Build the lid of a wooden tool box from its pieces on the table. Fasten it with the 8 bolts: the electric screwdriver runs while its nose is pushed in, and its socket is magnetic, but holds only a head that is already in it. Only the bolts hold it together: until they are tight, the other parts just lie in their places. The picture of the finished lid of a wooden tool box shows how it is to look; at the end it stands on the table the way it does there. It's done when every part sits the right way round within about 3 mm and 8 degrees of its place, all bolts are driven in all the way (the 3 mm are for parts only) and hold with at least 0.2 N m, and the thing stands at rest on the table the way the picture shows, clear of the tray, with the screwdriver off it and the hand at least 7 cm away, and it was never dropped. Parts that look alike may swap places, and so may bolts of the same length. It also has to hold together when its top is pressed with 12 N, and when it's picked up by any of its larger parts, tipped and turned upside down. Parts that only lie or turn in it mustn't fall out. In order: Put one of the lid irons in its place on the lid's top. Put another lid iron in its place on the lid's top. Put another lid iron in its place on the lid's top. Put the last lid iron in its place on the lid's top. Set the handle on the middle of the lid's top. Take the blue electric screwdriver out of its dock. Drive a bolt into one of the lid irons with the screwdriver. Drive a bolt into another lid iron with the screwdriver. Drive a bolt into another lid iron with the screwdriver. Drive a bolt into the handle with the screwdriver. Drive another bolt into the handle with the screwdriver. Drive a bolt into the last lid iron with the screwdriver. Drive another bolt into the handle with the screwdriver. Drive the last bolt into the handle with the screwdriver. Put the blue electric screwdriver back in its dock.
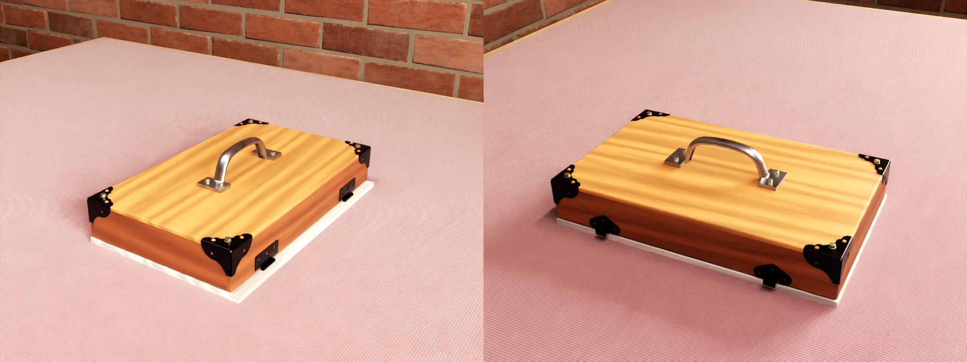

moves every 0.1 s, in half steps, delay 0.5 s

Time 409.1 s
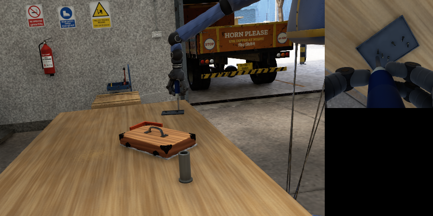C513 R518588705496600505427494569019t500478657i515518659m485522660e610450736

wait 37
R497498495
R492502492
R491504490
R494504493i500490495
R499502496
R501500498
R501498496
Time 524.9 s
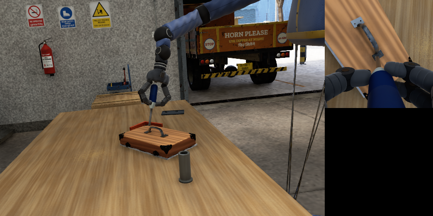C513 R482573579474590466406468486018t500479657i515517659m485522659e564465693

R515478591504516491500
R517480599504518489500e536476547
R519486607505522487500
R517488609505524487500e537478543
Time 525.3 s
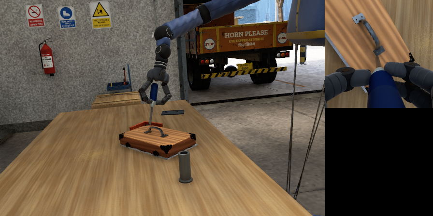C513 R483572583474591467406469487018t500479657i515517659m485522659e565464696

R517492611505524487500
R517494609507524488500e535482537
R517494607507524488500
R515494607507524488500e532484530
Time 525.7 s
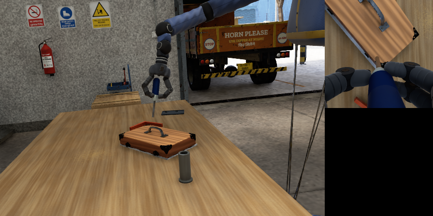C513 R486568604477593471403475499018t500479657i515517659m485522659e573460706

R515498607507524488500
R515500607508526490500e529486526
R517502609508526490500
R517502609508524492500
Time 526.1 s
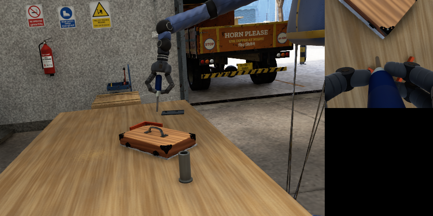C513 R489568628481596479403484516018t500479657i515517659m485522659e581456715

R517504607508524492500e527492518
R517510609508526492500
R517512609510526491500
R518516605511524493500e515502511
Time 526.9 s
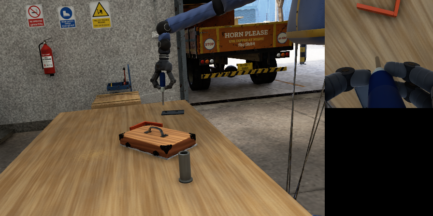C513 R495571677490599494414494550018t500479657i515517659m485522659e596451727

R509524549506508499500
R507518531504504499500
R506510519
R506504507
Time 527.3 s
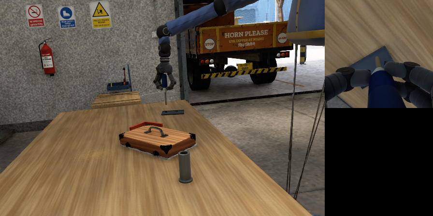C513 R498576699494600501424495564018t500479657i515517659m485522659e600452730

hold
hold
hold
hold
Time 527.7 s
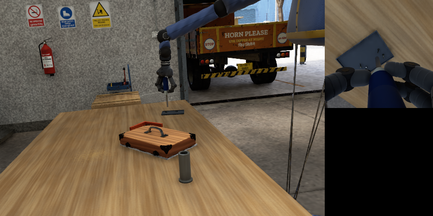C513 R500582709495600504427494568018t500479657i515517659m485522659e601454730

hold
R501494498
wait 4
R501494498
hold
hold
hold
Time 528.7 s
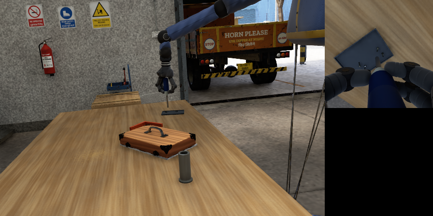C513 R500583710495600504427494568018t500479657i515517659m485522659e601454730

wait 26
R495500497
R487510497
R481518496
R478520495
R483516496
R493512496
R500506492e490506492
R504502489
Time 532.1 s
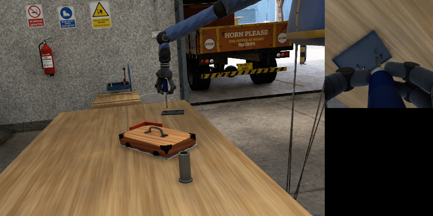C513 R498585710495600504427494568018t500479657i515517659m485522659e600455729

R505496487
R509496484
R511494485
R513494487
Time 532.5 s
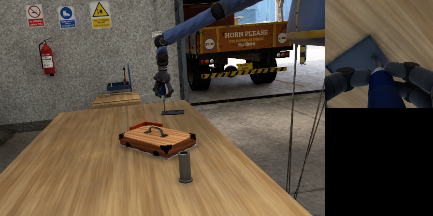C513 R495590709495600504427494568018t500479657i515517659m485522659e596458726

R514494489
R516496490
R517494494
R518494496
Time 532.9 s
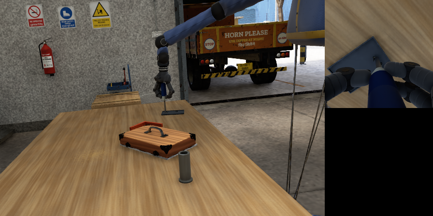C513 R496591707495600504427494568018t500479657i515517659m485522659e596458726

R516496498
R517496502
R515494505
R514494507
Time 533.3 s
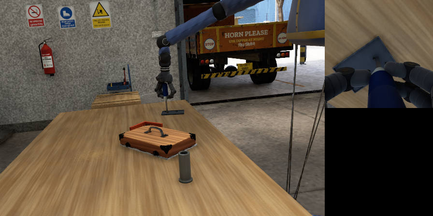C513 R499591705495600504427493568018t500479657i515517659m485522659e597458727

R512494509
R511494512
R507494513
R505496513e498498500
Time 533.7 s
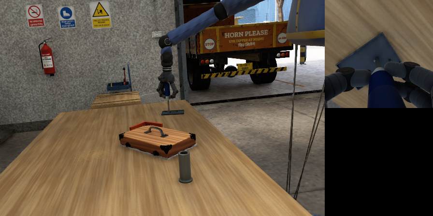C513 R502591706495600504427493568018t500479657i515517659m485522659e600458729

R503494512
R500492508
R499490506
R500488502
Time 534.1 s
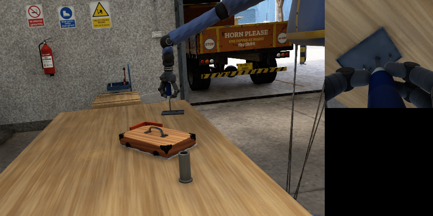C513 R504591708495600504427494568018t500479657i515517659m485522659e603458731

R503484503
R506480507
R507480513
R506484515
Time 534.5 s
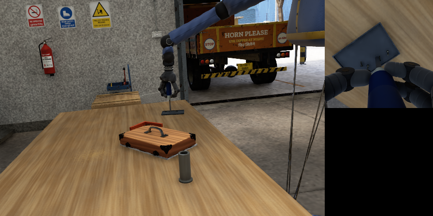C513 R504591711495600504427494568018t500479657i515517659m485522659e603457731

R505490511
hold
R502494500
hold
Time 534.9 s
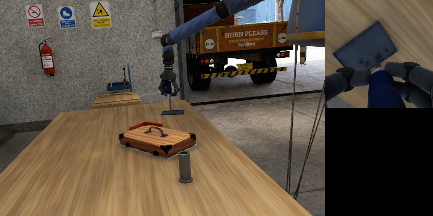C513 R505588713495600504427494568018t500479657i515517659m485522659e604456732

hold
hold
hold
hold
hold
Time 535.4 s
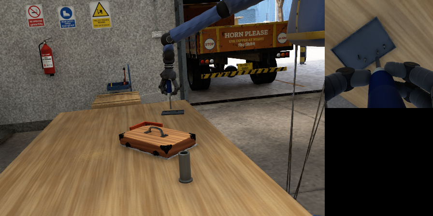C513 R505587715495600504427494568018t500479657i515517659m485522659e605455733

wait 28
R499494496
R490496494
R482500492
R477504491
R477506491
R488506494
R501506498
R510502500t500513494
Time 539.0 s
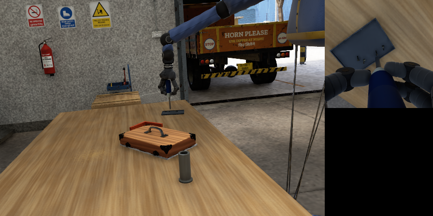C513 R503588715495600504427494568018t500479657i515517659m485522659e604455732

R514496499e504498501
R514494497
R511492495
R508490498
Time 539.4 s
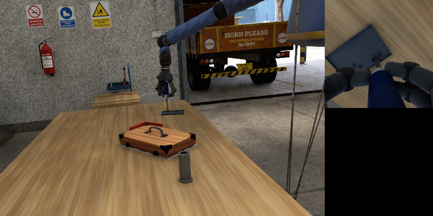C513 R500590714496600504427494568018t500479657i515517659m485522659e600457729

R504484501
R509482502
R515482503
R519484502
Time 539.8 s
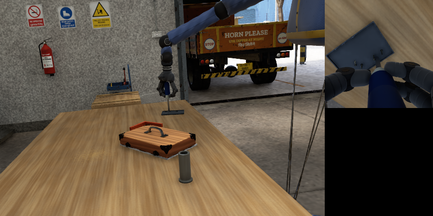C513 R502591714495600504427494568018t500479657i515517659m485522659e602457730

R518486500
R512490499
hold
hold
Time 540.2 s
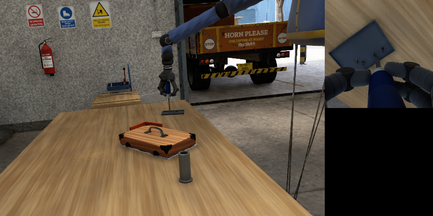C513 R503589714495600504427494568018t500479657i515517659m485522659e603456731

hold
hold
hold
hold
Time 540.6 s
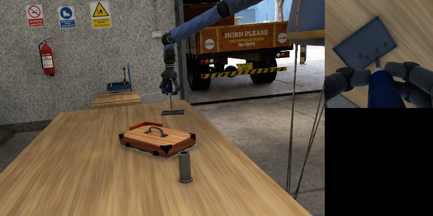C513 R506587715495600504427493568018t500479657i515517659m485522659e606455733

hold
hold
hold
hold
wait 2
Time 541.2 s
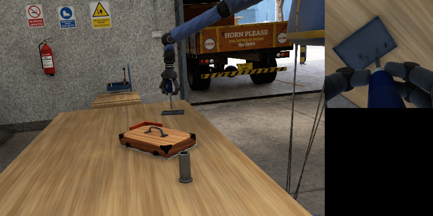C513 R506587715495600504427494568018t500479657i515517659m485522659e606455733

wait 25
R501494496
R496498493
R491502488
R491504488
R496504491
R499502494
R501500496
R501498496
R501496496
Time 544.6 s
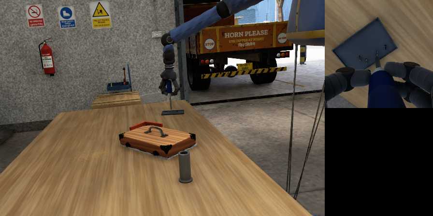C513 R505588714495600504427494568018t500479657i515517659m485522659e605456732

R496496491
R491494486
R487494480
R487494478
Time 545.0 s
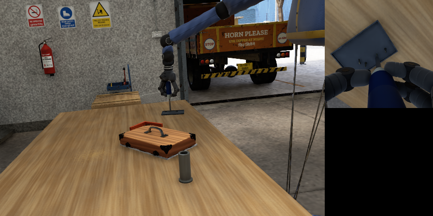C513 R504590713495600504427494568018t500479657i515517659m485522659e604457731

R487494478e478502487
R487494478
R487494478
R487494480
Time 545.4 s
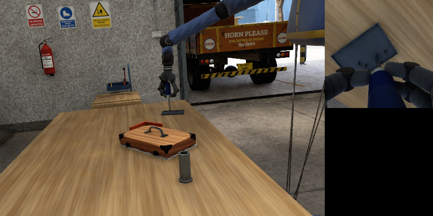C513 R503590711495600504427494568018t500479657i515517659m485522659e602457730

R485494481
R485494479
R485494479
R487494480
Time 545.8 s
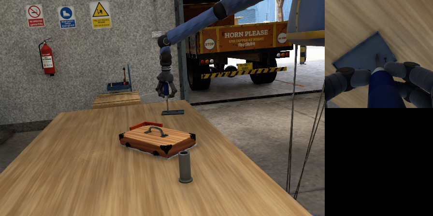C513 R499590707495600504427494568018t500479657i515517659m485522659e599457728

R487494480
R487494478
R487494480
R490494484
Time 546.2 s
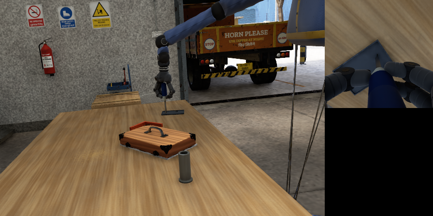C513 R496590703495600504427494568018t500479657i515517659m485522659e595458726

R494492491
R499490496
R504486501
R509482504e503492503
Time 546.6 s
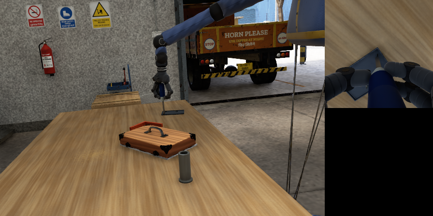C513 R493590699495600504427494568018t500479657i515517659m485522659e592459723

R512482509
R512484509
R509490504
R504494499
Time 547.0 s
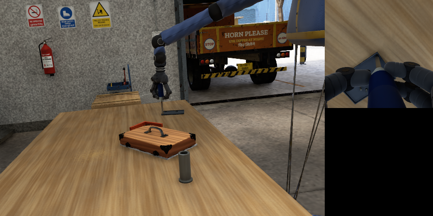C513 R491590697495600504427494568018t500479657i515517659m485522659e590459722

hold
hold
hold
hold
